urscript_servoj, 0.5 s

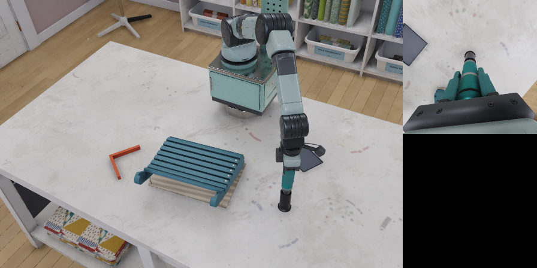R joints -49 56 -12 71 12 55 98, 442 382 176, 0 0 -100, 89 46 0, 37. Camera 1338 677 1272, -59 -41 -69, -51 85 -7
servoj([-0.8628, 0.9690, -0.2049, 1.2397, 0.2018, 0.9578, 1.7185])
rq_move(154)

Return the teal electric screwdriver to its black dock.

servoj([-0.8598, 0.9746, -0.2015, 1.2437, 0.2056, 0.9442, 1.7150])
rq_move(86)
